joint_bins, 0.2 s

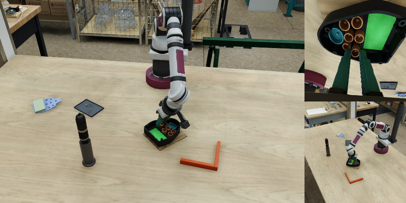R joints -12 57 76 -37 89 130, 382 36 47, -41 -27 -87, 64 -76 -6, 16. Camera 1242 121 795, -79 -11 -60, -14 99 0

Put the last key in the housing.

128 128 129 130 124 129 0
